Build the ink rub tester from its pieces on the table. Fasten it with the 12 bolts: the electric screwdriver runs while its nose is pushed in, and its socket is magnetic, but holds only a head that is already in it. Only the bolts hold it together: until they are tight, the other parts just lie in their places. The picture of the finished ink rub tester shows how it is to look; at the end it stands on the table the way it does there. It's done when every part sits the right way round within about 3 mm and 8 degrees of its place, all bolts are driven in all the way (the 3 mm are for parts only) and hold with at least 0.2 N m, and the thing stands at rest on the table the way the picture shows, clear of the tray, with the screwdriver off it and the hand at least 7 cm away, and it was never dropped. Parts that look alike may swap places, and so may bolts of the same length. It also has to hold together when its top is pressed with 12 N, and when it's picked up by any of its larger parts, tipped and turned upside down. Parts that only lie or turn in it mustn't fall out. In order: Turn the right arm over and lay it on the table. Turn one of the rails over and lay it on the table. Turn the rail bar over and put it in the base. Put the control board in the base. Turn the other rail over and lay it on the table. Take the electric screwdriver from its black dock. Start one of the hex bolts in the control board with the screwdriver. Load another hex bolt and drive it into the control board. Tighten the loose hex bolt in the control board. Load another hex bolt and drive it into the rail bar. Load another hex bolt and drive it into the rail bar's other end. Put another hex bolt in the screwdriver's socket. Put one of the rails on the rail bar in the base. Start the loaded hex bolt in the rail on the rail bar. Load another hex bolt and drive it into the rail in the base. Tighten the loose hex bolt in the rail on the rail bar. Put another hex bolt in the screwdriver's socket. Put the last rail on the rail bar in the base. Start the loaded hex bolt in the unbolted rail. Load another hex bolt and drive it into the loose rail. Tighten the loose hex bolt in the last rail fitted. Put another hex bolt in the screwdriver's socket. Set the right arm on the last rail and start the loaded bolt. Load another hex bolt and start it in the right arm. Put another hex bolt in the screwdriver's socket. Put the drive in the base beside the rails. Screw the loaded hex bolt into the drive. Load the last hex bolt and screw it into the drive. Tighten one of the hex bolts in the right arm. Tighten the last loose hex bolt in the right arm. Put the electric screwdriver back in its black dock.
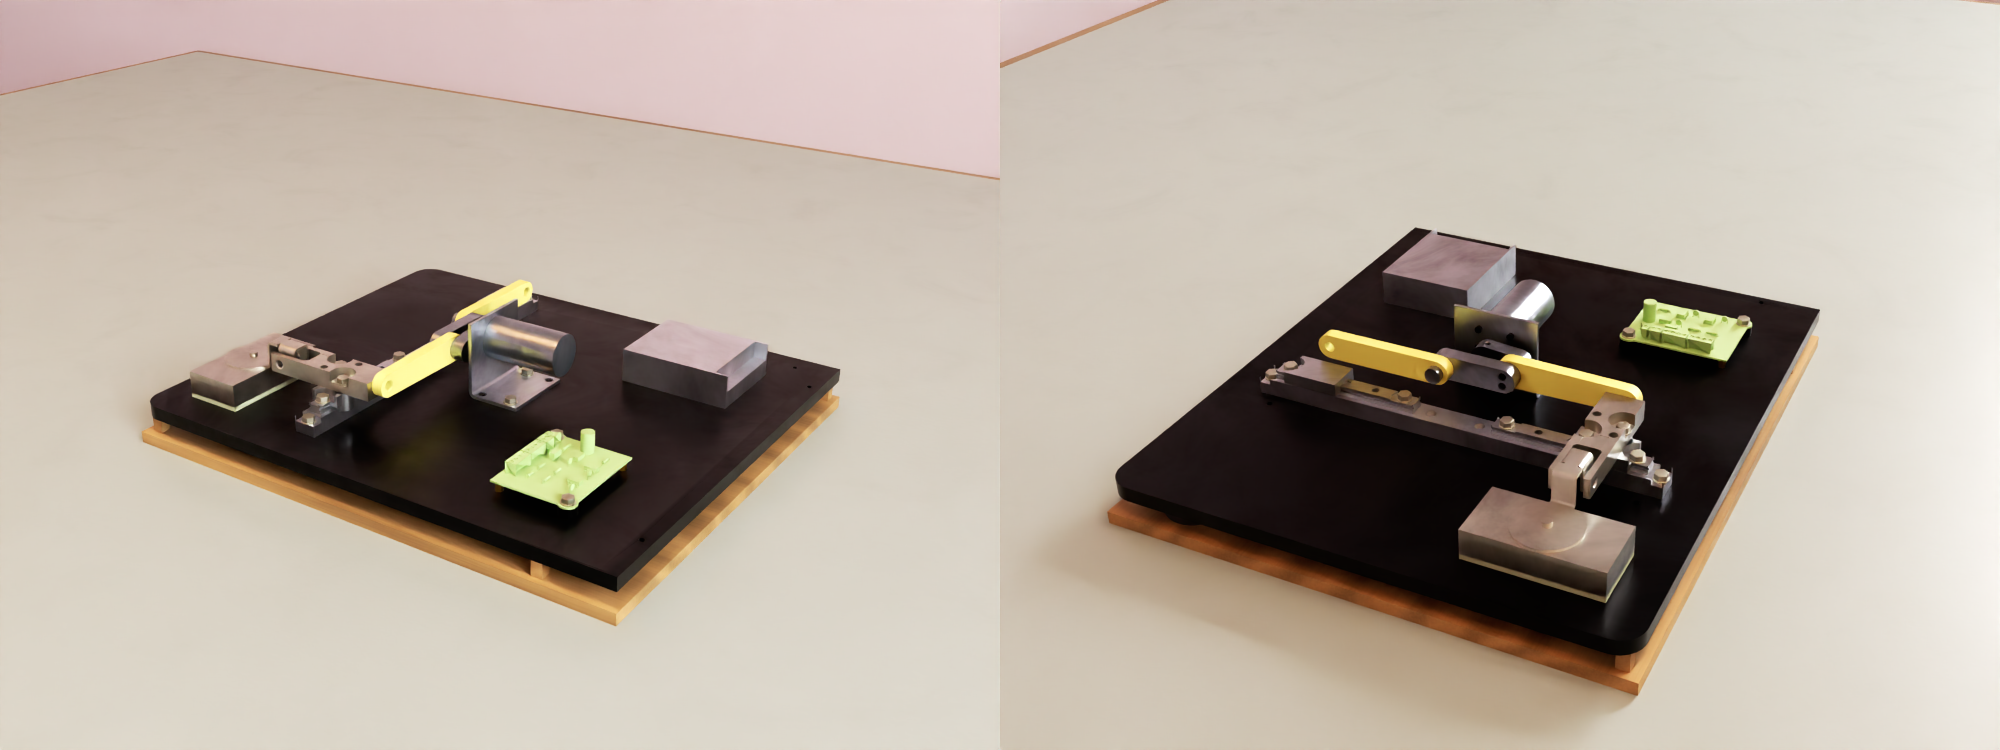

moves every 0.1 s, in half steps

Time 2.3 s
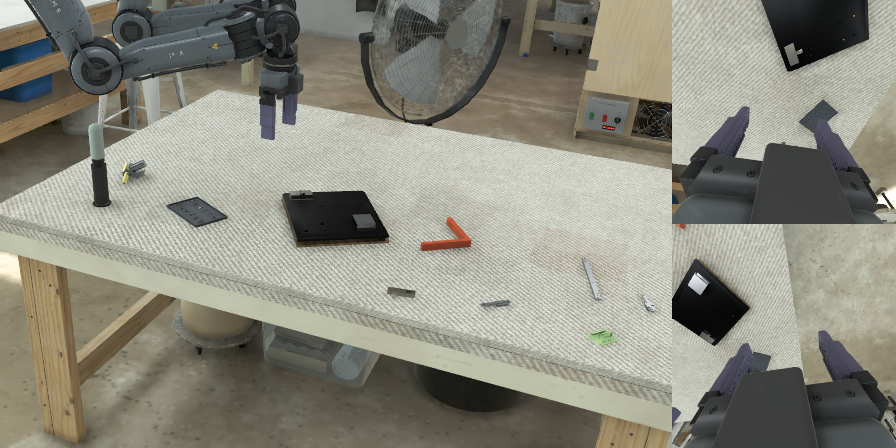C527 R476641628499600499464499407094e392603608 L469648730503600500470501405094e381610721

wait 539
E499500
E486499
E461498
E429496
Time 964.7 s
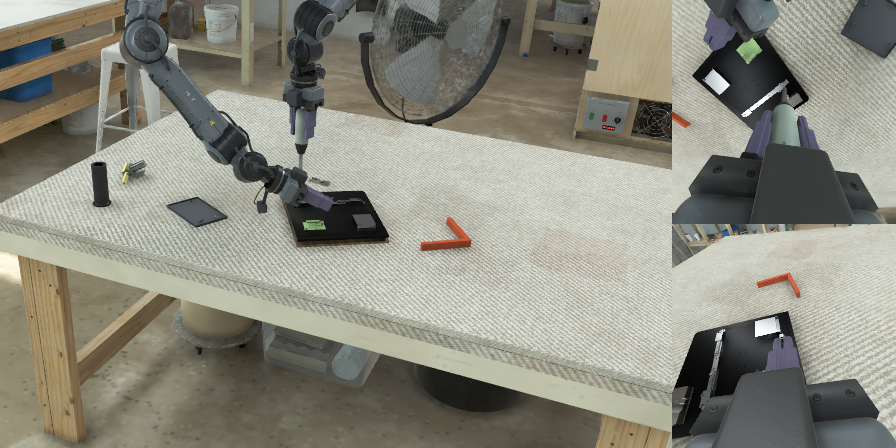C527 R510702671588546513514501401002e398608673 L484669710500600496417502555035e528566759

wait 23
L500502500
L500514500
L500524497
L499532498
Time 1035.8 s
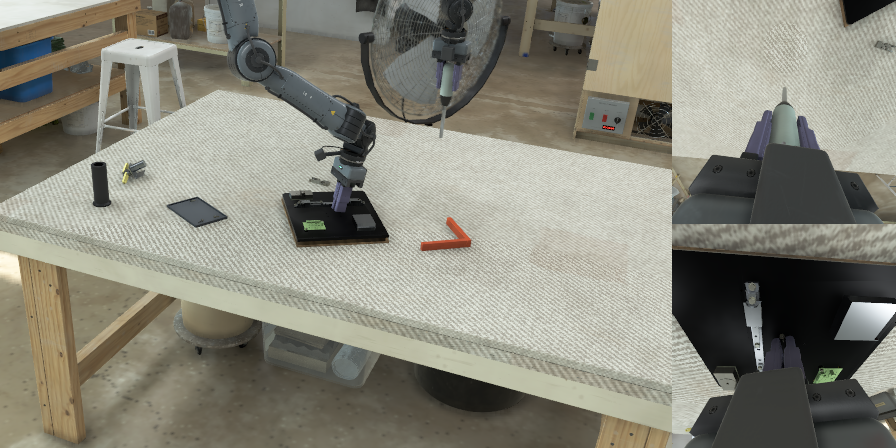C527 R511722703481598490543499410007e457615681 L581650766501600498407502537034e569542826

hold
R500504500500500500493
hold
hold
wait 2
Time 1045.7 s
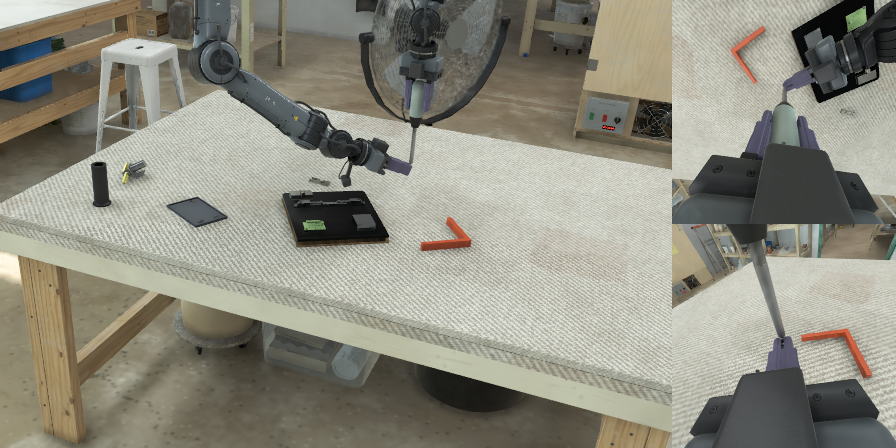C527 R559690707589538527528501404002e438614668 L555647707501600498407501537034e564548773

R497498503500524500500
R502496499500518500500
R504496498499502498500
R502496499499490498500
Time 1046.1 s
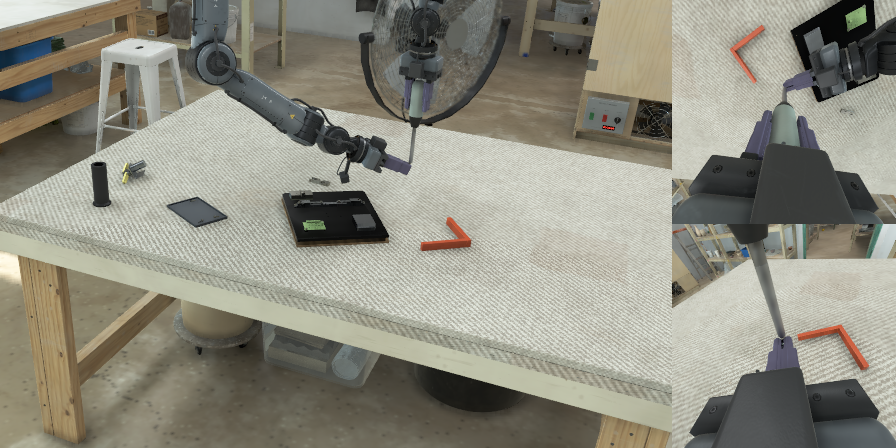C527 R559690707590538520521501402002e435616673 L555646708501600498407501537034e563548773

hold
hold
hold
hold
hold
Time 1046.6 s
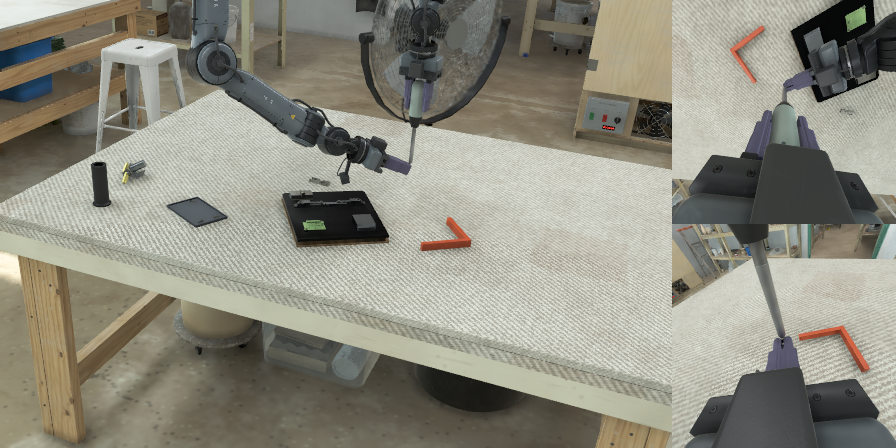C527 R559690707590539522523501403002e436616671 L555646708501600498407501537034e564548773

hold
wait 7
L500502500500488500500
L500500500500474500500
L500500500500466500500
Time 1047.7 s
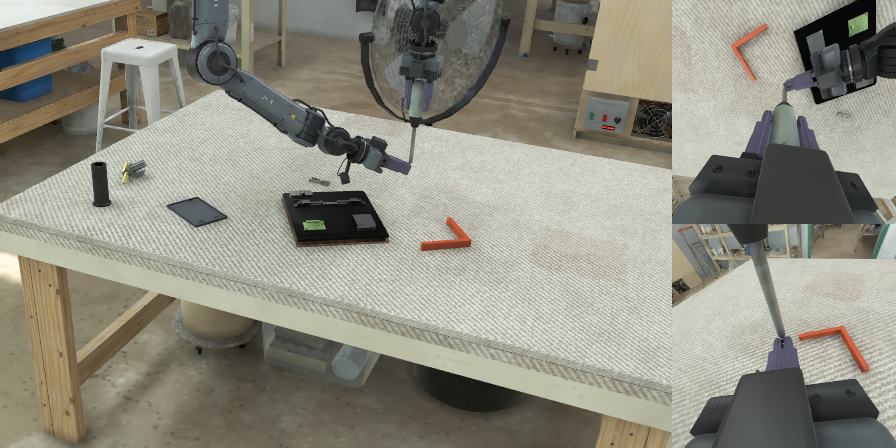C527 R559690707590539522523501403002e436616671 L555646707501600498404501527034e563549773

L500500500500464500500
L500502500500464500500
L500502500500464500500
L500500500500474500500
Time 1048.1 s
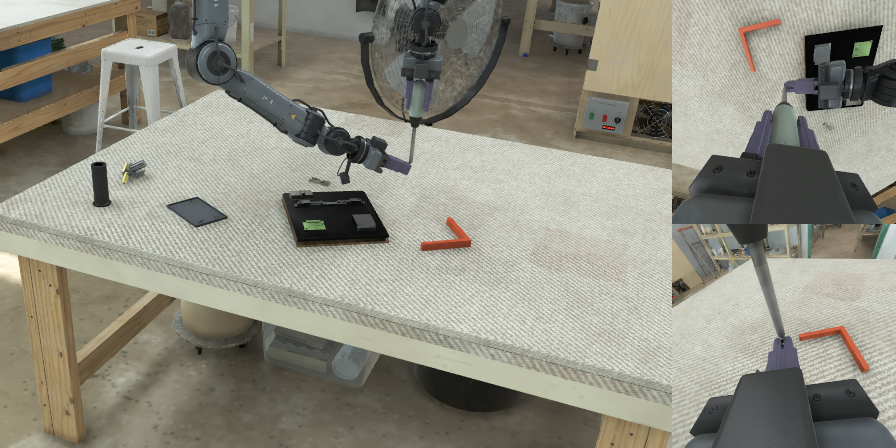C527 R559690707590538522523501403002e436616671 L555646707501600498400501500034e563551774

hold
hold
hold
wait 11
R500502500
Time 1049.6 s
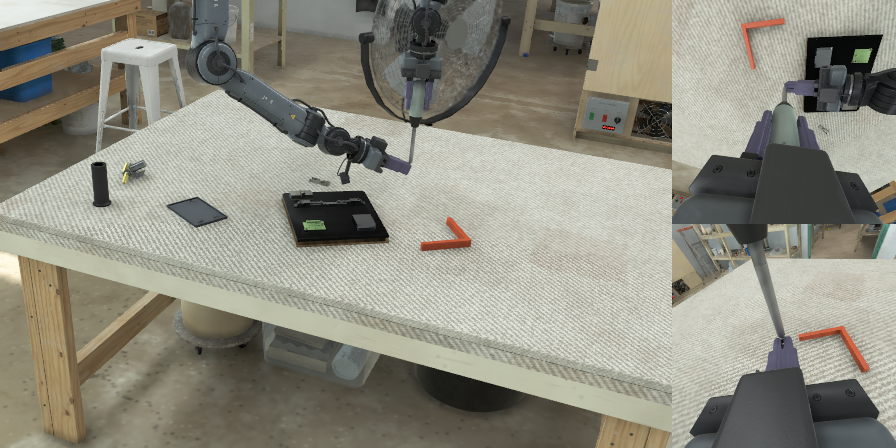C527 R559690707590538522523501403002e436616671 L555646707501600498400501496034e563552774

R500508500
R499520498
R499528498
R500534500
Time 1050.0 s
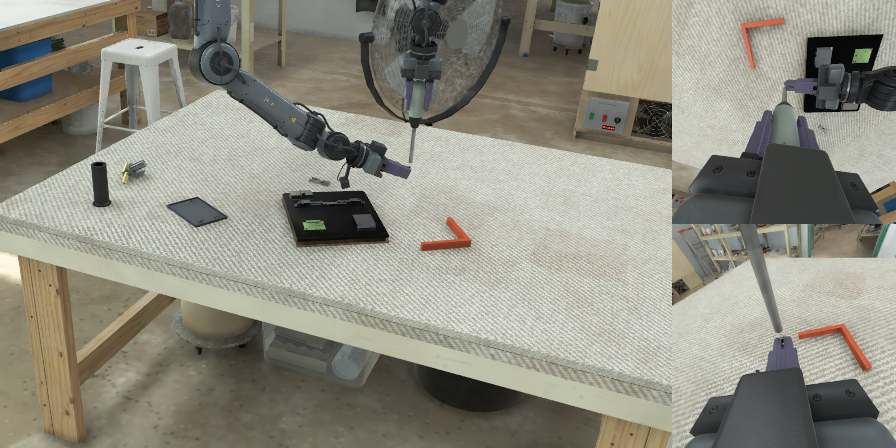C527 R559693706590538522523501403002e438616673 L555647707501600498400501496034e563552774

R501544502
R501538502
R500524500 L500498500
hold
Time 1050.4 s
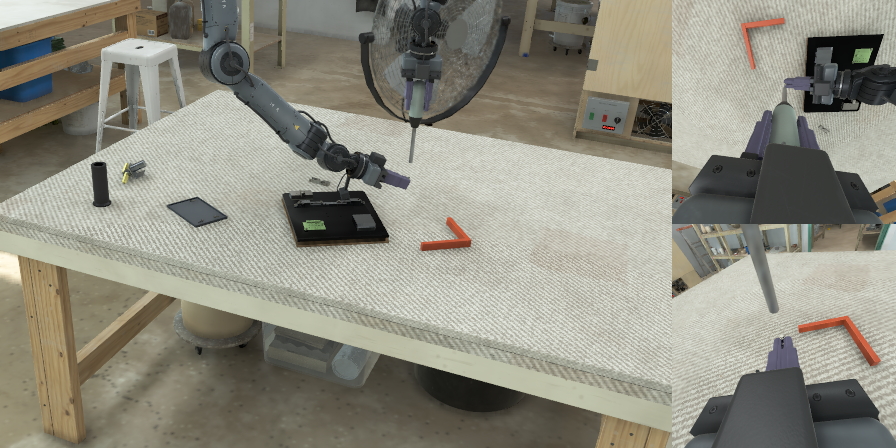C527 R559701707590538522523501403002e442617677 L555647707501600498400501496034e563552774

R499504498
hold
hold
hold
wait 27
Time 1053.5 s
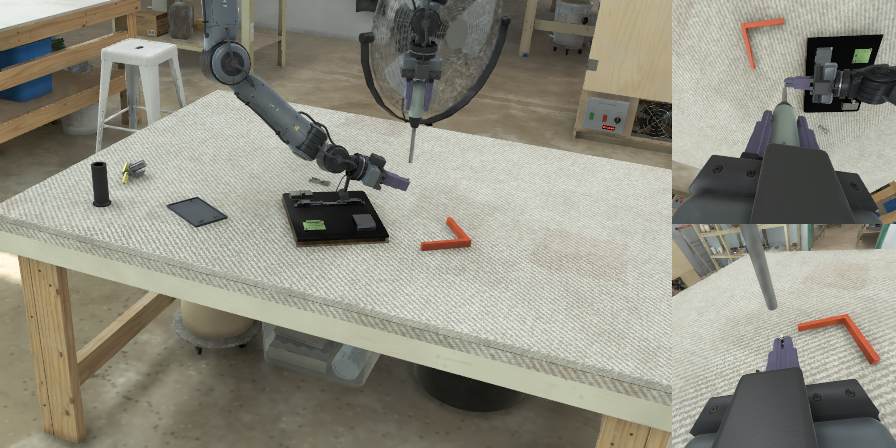C527 R559701707590538522523501403002e443617677 L555647707501600498400501496034e563552774

R500496500500496500500
R502490499500488500500
R504480498500476500500
R505472498500464500500
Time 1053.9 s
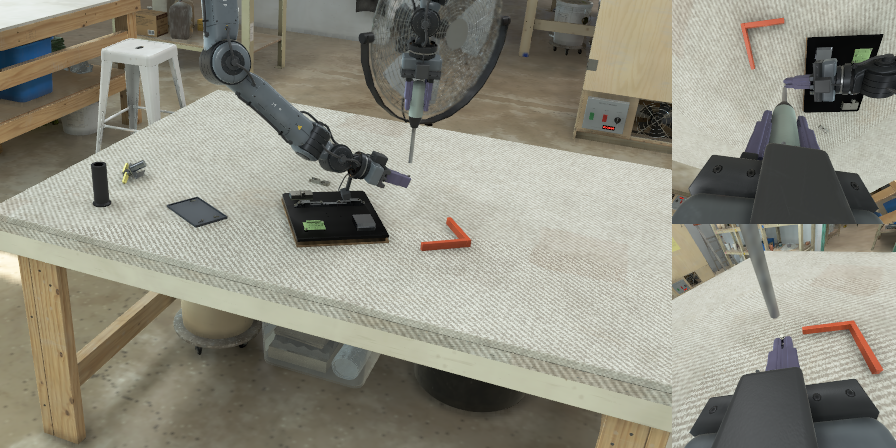C527 R559698707586538533535501406002e443615672 L555647707501600498400501496034e563552774

R504468500500458500500
R503466501500456500500
R500472500500462500500
R499480498500472500500
